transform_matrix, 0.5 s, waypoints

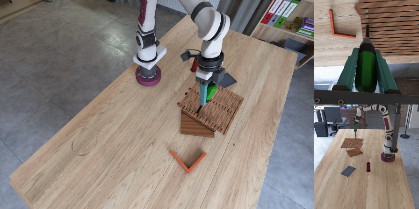R 404 -161 302, 28 -4 -96, 18 98 1, 31. Camera 410 -489 725, -28 41 -87, 82 57 0
matrix: -0.942 0.180 0.284 0.404 0.174 0.984 -0.045 -0.161 -0.287 0.008 -0.958 0.302; gripper: 0.031

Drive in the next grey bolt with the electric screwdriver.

matrix: -0.941 0.180 0.286 0.404 0.173 0.984 -0.048 -0.161 -0.290 0.004 -0.957 0.307; gripper: 0.000
